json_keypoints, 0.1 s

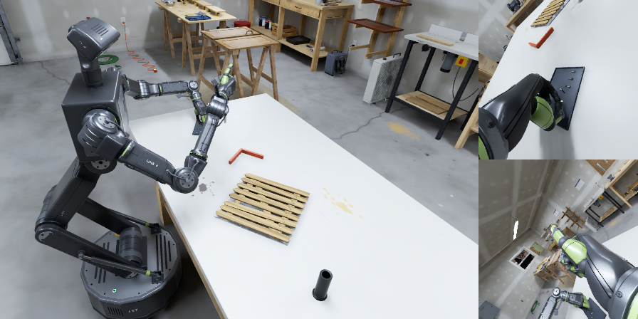R 495 110 439, -26 96 11, 96 24 14, 0, tips 68 93 79, 22 36 68, 6 31 58, -11 29 55, -27 36 68. L 453 450 9, -3 -6 -100, -44 90 -4, 0, tips 17 -39 106, 19 -52 108, 6 -43 69, -10 -41 61, -22 -40 55. Base. Camera 260 -1161 942, 21 78 -59, 97 -23 4
{"right": {"points": [525.9, -5.0, 425.8, 485.3, 107.8, 437.7, 504.5, 112.6, 440.5], "thumb": [67.9, 93.5, 79.3], "index": [22.2, 36.1, 67.6], "middle": [5.6, 31.5, 58.3], "ring": [-11.2, 28.9, 54.9], "little": [-27.3, 35.9, 68.3]}, "left": {"points": [455.6, 457.3, 129.2, 448.1, 459.5, 9.1, 457.0, 441.5, 9.8], "thumb": [17.5, -39.3, 105.9], "index": [19.0, -52.3, 107.7], "middle": [6.3, -43.5, 68.8], "ring": [-10.0, -40.7, 61.3], "little": [-21.8, -40.4, 55.3]}, "base": [0.0, 0.0, 0.000]}

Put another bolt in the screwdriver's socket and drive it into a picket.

{"right": {"points": [525.8, -4.9, 426.8, 485.1, 107.9, 438.1, 504.5, 112.8, 440.9], "thumb": [64.7, 95.2, 79.4], "index": [22.6, 37.4, 63.0], "middle": [5.4, 35.7, 56.1], "ring": [-11.6, 31.4, 51.4], "little": [-27.5, 36.7, 65.7]}, "left": {"points": [455.6, 457.4, 131.2, 448.4, 453.6, 11.1, 457.8, 436.0, 12.8], "thumb": [17.5, -40.4, 105.7], "index": [19.2, -50.8, 106.7], "middle": [6.3, -43.5, 69.0], "ring": [-10.0, -40.9, 61.0], "little": [-21.5, -40.4, 55.4]}}
